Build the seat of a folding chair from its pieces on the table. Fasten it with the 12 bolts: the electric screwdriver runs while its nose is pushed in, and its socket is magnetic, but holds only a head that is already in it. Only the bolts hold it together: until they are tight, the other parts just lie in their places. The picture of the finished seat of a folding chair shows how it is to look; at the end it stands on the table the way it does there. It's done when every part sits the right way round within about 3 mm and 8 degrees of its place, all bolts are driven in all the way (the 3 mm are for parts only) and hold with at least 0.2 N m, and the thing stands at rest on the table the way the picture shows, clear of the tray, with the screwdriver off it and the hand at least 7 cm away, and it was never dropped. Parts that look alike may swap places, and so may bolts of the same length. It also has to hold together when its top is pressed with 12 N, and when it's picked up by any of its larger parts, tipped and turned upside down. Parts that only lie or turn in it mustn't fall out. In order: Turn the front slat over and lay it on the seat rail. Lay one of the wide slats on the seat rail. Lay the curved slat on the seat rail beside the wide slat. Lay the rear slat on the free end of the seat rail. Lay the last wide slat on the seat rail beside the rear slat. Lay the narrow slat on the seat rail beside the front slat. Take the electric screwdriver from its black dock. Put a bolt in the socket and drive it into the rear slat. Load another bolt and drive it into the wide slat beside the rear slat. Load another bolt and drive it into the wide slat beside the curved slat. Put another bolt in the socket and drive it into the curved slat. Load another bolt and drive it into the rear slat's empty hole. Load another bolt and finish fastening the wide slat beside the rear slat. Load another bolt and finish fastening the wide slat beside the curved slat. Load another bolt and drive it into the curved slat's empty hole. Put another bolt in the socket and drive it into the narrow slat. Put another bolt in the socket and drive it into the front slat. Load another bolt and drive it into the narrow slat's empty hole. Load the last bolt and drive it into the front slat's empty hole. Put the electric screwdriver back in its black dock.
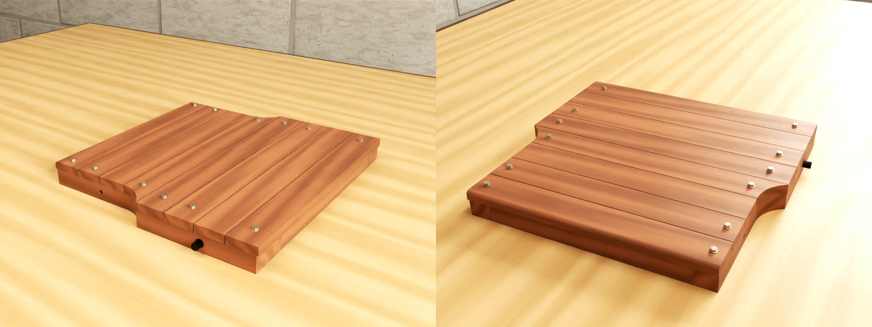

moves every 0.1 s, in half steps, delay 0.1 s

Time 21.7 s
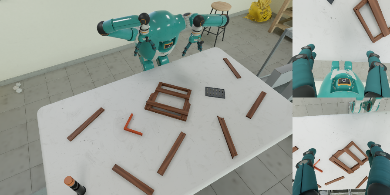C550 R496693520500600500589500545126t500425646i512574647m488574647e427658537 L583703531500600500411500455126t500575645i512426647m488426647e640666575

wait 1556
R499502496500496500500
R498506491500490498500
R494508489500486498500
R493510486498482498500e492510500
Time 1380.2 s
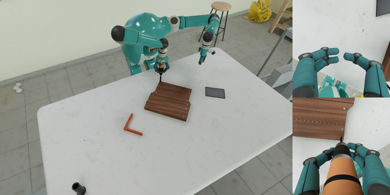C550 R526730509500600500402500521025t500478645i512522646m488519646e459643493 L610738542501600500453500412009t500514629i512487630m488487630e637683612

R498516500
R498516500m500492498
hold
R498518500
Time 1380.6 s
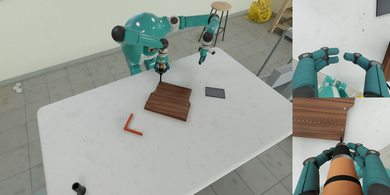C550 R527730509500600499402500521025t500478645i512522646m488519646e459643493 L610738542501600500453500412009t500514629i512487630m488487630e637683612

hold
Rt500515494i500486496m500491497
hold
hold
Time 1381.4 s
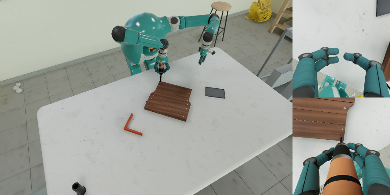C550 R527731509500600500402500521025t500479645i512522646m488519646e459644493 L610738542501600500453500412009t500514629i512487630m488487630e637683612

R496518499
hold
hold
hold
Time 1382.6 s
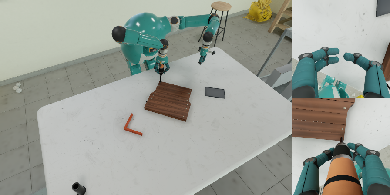C550 R527731509500600499402500521025t500479645i512522646m488519646e460644493 L610738542501600500453500412009t500514629i512487630m488487630e637683612

R498516500
hold
Rt500515494
hold
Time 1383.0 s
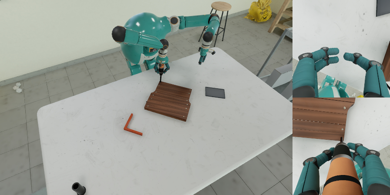C550 R527731509500600499402500521025t500479645i512522646m488519646e460644493 L610738542501600500453500412009t500514629i512487630m488487630e637683612

R498516500
hold
R498518498
hold
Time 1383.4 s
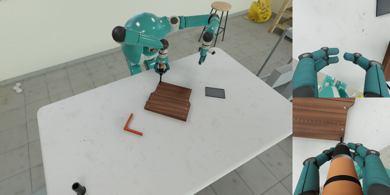C550 R527731509500600499402500521025t500479645i512522646m488519646e460644493 L610738542501600500453500412009t500514629i512487630m488487630e637683612

hold
Rt500516494
hold
hold
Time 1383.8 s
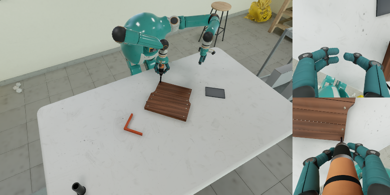C550 R527732509500600500402500521025t500479645i512522646m488519646e460644493 L610738542501600500453500412009t500514629i512487630m488487630e637683612

hold
hold
R498516500
hold
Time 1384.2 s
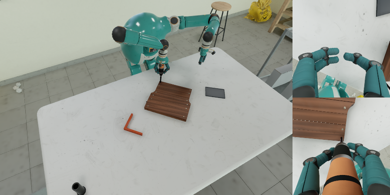C550 R527732509500600500402500521025t500479645i512522646m488519646e460644493 L610738542501600500453500412009t500514629i512487630m488487630e637683612

hold
hold
Rt500515494
hold
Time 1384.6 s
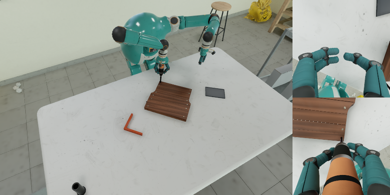C550 R527732509500600500402500521025t500479645i512522646m488519646e460644493 L610738542501600500453500412009t500514629i512487630m488487630e637683612

hold
Rt500516494
hold
hold
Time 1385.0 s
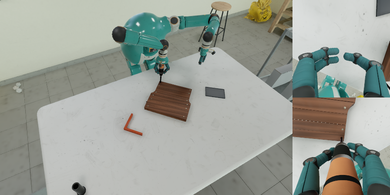C550 R527732509500600500402500521025t500479645i512522646m488519646e460644493 L610738542501600500453500412009t500514629i512487630m488487630e637683612

hold
hold
hold
hold
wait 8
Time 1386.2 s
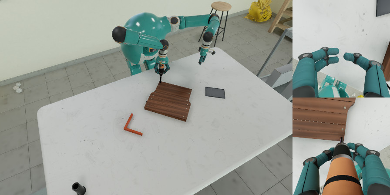C550 R527732509500600500402500521025t500479645i512522646m488519646e460644493 L610738542501600500453500412009t500514629i512487630m488487630e637683612

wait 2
R498510500500498500500
R498506500500496500500
R498500500500496500500
R498494500
R498492500
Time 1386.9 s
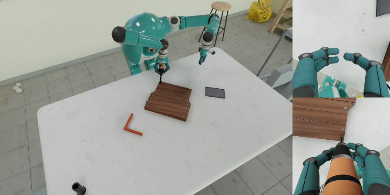C550 R527731509500600500402500519025t500478645i512522646m488519646e460644493 L610738542501600500453500412009t500514629i512487630m488487630e637683612

R498490500
R500488500t500516494
Ri500487496
Rt500515494
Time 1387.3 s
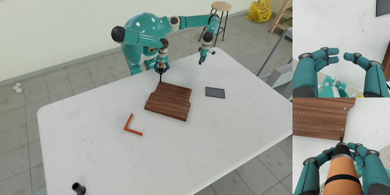C550 R526729509500600500402500519025t500478645i512522646m488519646e459643493 L610738542501600500453500412009t500514629i512487630m488487630e637683612

Rm500492497
hold
R500498500
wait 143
Rm500493497
hold
hold
hold
Rt500516494i500486496m500492498
hold
Rm500492497
Rt500515494
hold
Ri500487496m500493498
hold
hold
hold
Rt500514495
hold
hold
hold
hold
hold
Ri500488496
Rm500494498
hold
hold
hold
hold
hold
hold
hold
hold
hold
hold
hold
hold
hold
hold
hold
hold
hold
hold
hold
hold
hold
hold
hold
hold
hold
hold
hold
hold
hold
hold
hold
hold
hold
hold
hold
hold
hold
hold
hold
hold
hold
hold
hold
hold
hold
hold
hold
hold
hold
hold
hold
hold
hold
hold
hold
hold
hold
hold
hold
hold
hold
hold
hold
hold
hold
hold
hold
hold
hold
hold
hold
hold
hold
hold
hold
hold
hold
hold
hold
hold
hold
hold
hold
hold
hold
hold
hold
hold
hold
hold
hold
hold
hold
hold
hold
hold
hold
hold
hold
hold
hold
hold
hold
hold
hold
Rt500513495
hold
hold
Rt500514495i500487496m500493498
hold
hold
hold
hold
Rt500513495i500488496
hold
hold
hold
hold
hold
hold
hold
hold
hold
hold
hold
hold
hold
hold
hold
hold
hold
hold
hold
hold
hold
hold
hold
hold
hold
hold
hold
hold
hold
hold
hold
hold
hold
Rm500493497
hold
hold
Rt500514495i500487496
hold
hold
hold
hold
hold
hold
hold
hold
hold
hold
hold
hold
hold
hold
hold
hold
hold
hold
hold
hold
hold
hold
hold
hold
hold
hold
hold
hold
Lt500506506i500494506m500494506
Lt500524516i500477515m500476515
Lt500542517i500455517m500455517
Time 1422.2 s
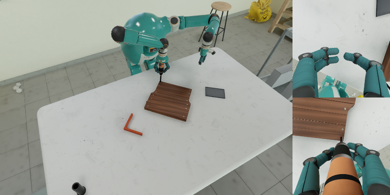C550 R526730509500600500402500519026t500478645i512522646m488519646e459643493 L610738542501600500453500412016t500517633i512484634m488484634e637683612

Lt500548510i500448509m500448509
Lt500536502
Lt500522497i500481497m500481497
hold
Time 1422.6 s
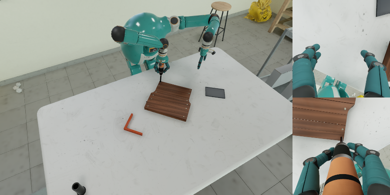C550 R526730509500600500402500519026t500478645i512522646m488519646e459643493 L610738542501600500453500412122t500569648i512430648m488430648e637683612

Li500497499
hold
hold
hold
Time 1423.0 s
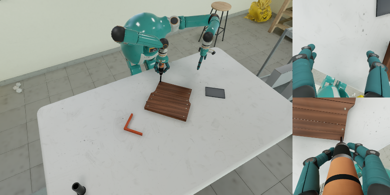C550 R526730509500600500402500519026t500478645i512522646m488519646e459643493 L610738542501600500453500412126t500575645i512426646m488427647e637683612

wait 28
R500494500 L497496497497498503500t500491500i500509500m500509500
R500490500 L491490492492494509500t500487500i500512500m500512500
R500480500 L483482484484488517500t500488500i500511500m500511500e497482522
R500470500500498500500e494486509 L473472476476480527500t500491500i500511500m500511500
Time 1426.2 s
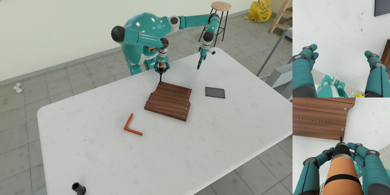C550 R526728509500600500402500519026t500478645i512522646m488519646e458643493 L609737540496600496456494410111t500565646i512436647m488437647e636681614

R505460497498494500500 L462462467469474538500t500494500i500511500m500511500
R510456490496488499500 L454456457463472547500t500494500i500511500m500511500
R515460477492478498500 L449456450461470555500t500494500i500511500m500511500
R522464464487468495500 L448460448463470559500t500493500i500504500m500504500
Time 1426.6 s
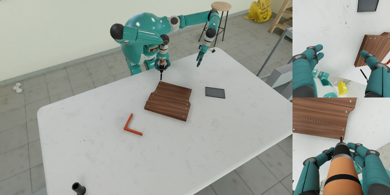C550 R528720507501600498401501512026t500478645i512522646m488519646e457640495 L599728532471590469480463409090t500556646i512449647m488450647e635677623

R531472453482458496500 L448468448466472560500t500492500i500505500m500505500
R536482446478450497500e514500501 L448472448468476563500t500492500i500504500m500504500
R539490441476446497500 L448476448469478567500t500501500i500503500m500503500
R540494439476446499500 L448480448471480569500t500489499i500512499m500512499
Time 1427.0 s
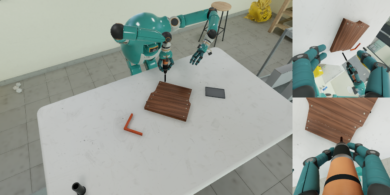C550 R534716498505599487401503484026t500478645i512522646m488519646e459640495 L589721521447565445515443419076t500548646i512455647m488455647e635678626

R540502439475446501500 L446486447471484567500t500475497i500522497m500522497
R539510441473446502500 L444490445473490568500t500469494i500524496m500524496
R537514444472452504500e519512496 L450492448475492566500t500506501i500491501m500491501
R533512452476458505500 L456496456479494559500t500518502i500483502
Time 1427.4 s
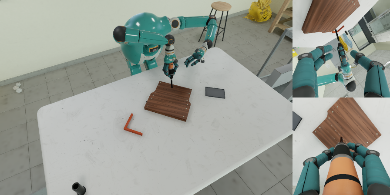C550 R542716484513595472416496446026t500478645i512522646m488519646e462644493 L576717509433521429552445435035t500527643i512474644m488474644e637696622

R525508462481468504500 L466498468484498548500
R516506475487478501500 L474498478487500532500t500507500
R509504486492488500500 L484498488492500519500
L493500496
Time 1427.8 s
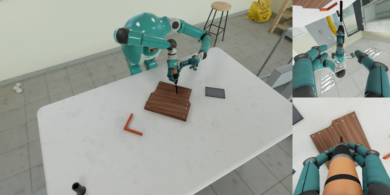C550 R549719475519591463433484428026t500478645i512522646m488519646e466647492 L569715501433486427571461442069t500544645i512458646m488458647e629729615

L498500500
R500498502500500500500
hold
hold
Rm500494498
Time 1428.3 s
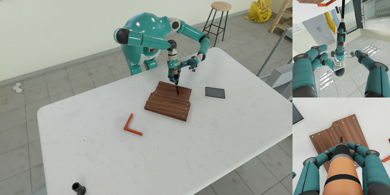C550 R549719475519591462433483427026t500478645i512522646m488519646e466647492 L568715501433484427572461443069t500544645i512457646m488457647e629729615

hold
hold
hold
hold
hold
hold
hold
hold
hold
hold
hold
hold
hold
Ri500487495
hold
hold
Rm500493498
Rt500515494i500486495
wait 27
L495498497
L490496490
L480494479
L471492471
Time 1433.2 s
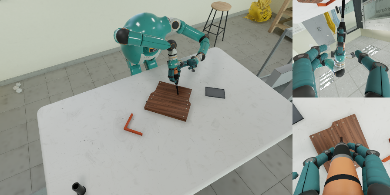C550 R549719475519591462433483427025t500478645i512522646m488519646e466647492 L567714499433484427572461443069t500544645i512457646m488457647e629729614

L463488461
L456486456
L455488453
L456490456
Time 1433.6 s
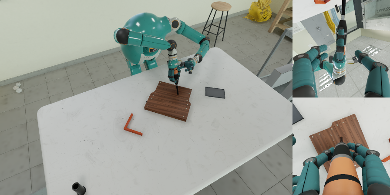C550 R549719475519591462433483427025t500478645i512522646m488519646e466647492 L558712491433484427572461443069t500544645i512457646m488457647e628729603

L462492459
L467492464
L473494472
L480496479
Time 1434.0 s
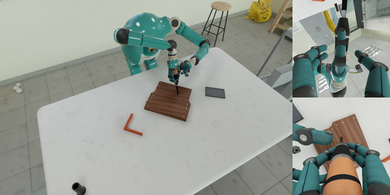C550 R549719475519591462433483427025t500478645i512522646m488519646e466647492 L550710481433484427572461442069t500544645i512457646m488457647e625728589

L489496485
L491498492
L495498497
hold
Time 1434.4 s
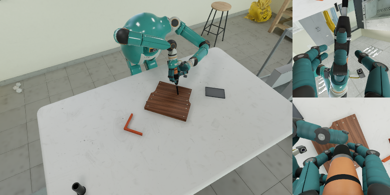C550 R549719475519591462433483427025t500478645i512522646m488519646e466647492 L548710479433484427572461443069t500544645i512457646m488457647e624727586

hold
Lt500497500i500503500m500502500
Lt500495500i500505500m500505500
L500500500t500495500i500505500
Lt500495500i500505500m500505500
Lt500495500i500505500m500505500
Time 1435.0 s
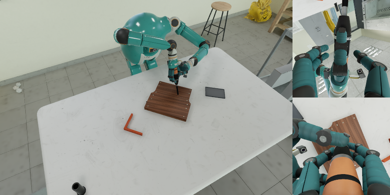C550 R549719475519591462433483427025t500478645i512522646m488519646e466647492 L548710479433484427572461443062t500540645i512461646m488461647e624727586

Lt500495500i500505500m500505500
Ri500487496 Lt500495500i500505500m500505500
Lt500495500i500505500m500505500
Lt500495500i500505500m500506500
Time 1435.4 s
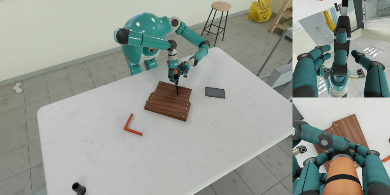C550 R549719475519591462433483427026t500478645i512522646m488519646e466647492 L548710479433484427572461443049t500533646i512467647m488467647e624727586

Lt500495500i500505500m500506500
Lt500495500i500505500m500506500
Lt500495500i500505500m500506500
Lt500495500i500505500m500506500
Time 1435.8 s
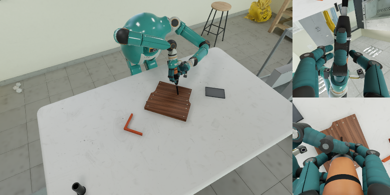C550 R549719475519591462433483427026t500478645i512522646m488519646e466647492 L548710479433484427572461443037t500527646i512473647m488474647e624727586

Lt500501500i500505500m500506500
Lt500501500i500505500m500501500
Lt500489497i500506498m500508497
Lt500475491i500514495m500516494
Lt500465484i500522491m500525490
Li500523491m500525490
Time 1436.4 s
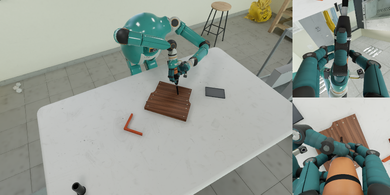C550 R549719475519591462433483427026t500478645i512522646m488519646e466647492 L548710479433484427572461443030t500525645i512477646m488477647e624727586

Li500524490m500526489
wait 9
Lm500526490
hold
hold
hold
Rt500513495i500489496m500494498
Rt500505498i500495499m500497499
Rt500499500i500501500m500501500
Rt500498500i500502500m500502500
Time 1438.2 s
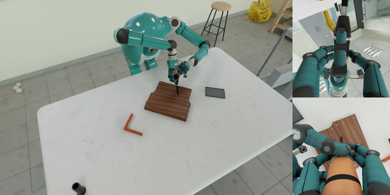C550 R549719475519590462433483427027t500477645i512522646m488519646e466647492 L548710479433484427572461442029t500524645i512478646m488478646e624727586

Rt500498500i500503500m500503500
R500500500t500497500i500504500m500504500
R500500500t500491500i500510500m500513500
Rt500487499i500510500m500515500 Li500525490
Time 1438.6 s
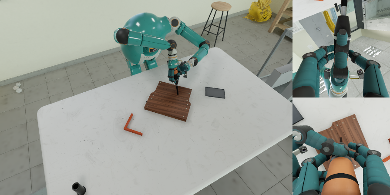C550 R549719474519590462433483427039t500471646i512528647m488525646e466647492 L548710479433484427572461442029t500523645i512477646m488477647e624727586

Rt500490500i500508500m500511500 Lm500527489
Rt500496500m500505500
hold
Rt500501500
hold
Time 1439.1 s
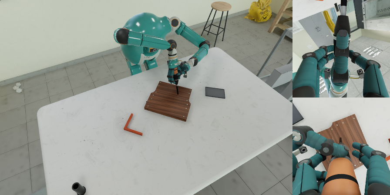C550 R549719475519591462433483427056t500463645i512536647m488536646e466647492 L548710479433484427572461443029t500523645i512477646m488477647e624727586

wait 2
R499494504
R496484507
R494470511
R490458516
R489444524e484468517 Lt500470486
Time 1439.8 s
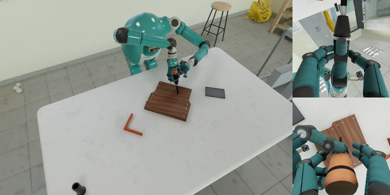C550 R548716476519591462433483427056t500463645i512536647m488536646e464645493 L548710479433484427572461443029t500523645i512477646m488477647e624727586

R487432530
R487428532
R486430528e482486508
R487436524e484500499
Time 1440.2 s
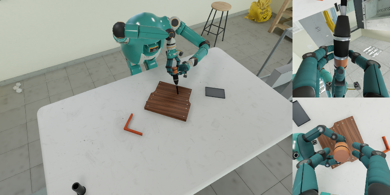C550 R545700483519590462433483427056t500463645i512536647m488536646e460638497 L548710479433484427572461443029t500523645i512477646m488477647e624727586

R487446522e489504496
R490460516
R496472511
R499486506
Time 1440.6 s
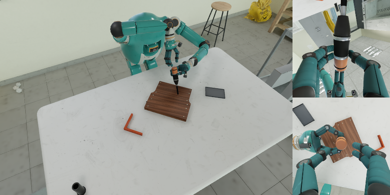C550 R543689487519590462433484427056t500463645i512536647m488536646e458637497 L548710479433484427572461443029t500523645i512477646m488477647e624727586

hold
hold
R500500500
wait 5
B501499498
B503496495
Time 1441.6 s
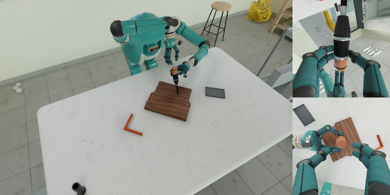C550 R543688487519591462433483427056t500463645i512536647m488536646e458637497 L548710479433484427572461443029t500523645i512477646m488477647e623727586

B505492491
B508488488
B510485484
B512482480
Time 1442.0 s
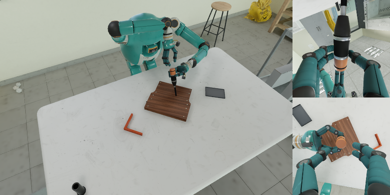C550 R538688483518591461432483429056t500463645i512536647m488536646e453637495 L543710475432484429571461441029t500523645i512477646m488477647e621727580

B513479476
B515476473
B517474470
B518472468
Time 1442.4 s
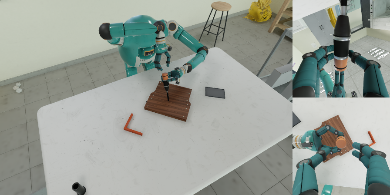C550 R524688471515591460427483434056t500463645i512536647m488536646e440637489 L528710463427484434566461436029t500523645i512477646m488477647e614727562

B519469465
B521466463
B522464461
B523463459
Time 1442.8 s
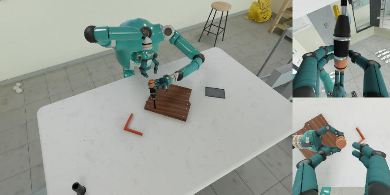C550 R498688453510591459419483443056t500463645i512536647m488536646e414637480 L501710444420484443558461429029t500523645i512477646m488477647e595727529

B524462457
Lm500528488 B524461456
B524461456
B525460456
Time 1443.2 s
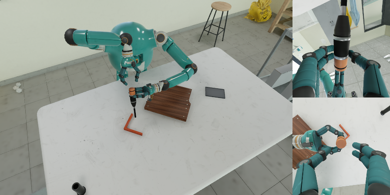C550 R471688439506591458414483453056t500463645i512536647m488536646e394637476 L474710430414484452550461422029t500523645i512477646m488477647e580727507

B525460456
B525460455
B524460456
B524461457
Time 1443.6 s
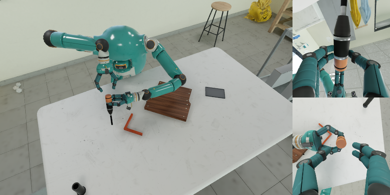C550 R438688426500591458408483465056t500463645i512536647m488536646e366637473 L439710417408484464539461416029t500523645i512477646m488477647e554727479

B523462458
B522464459
Li500526489 B521466462
Lt500470487 B520468464
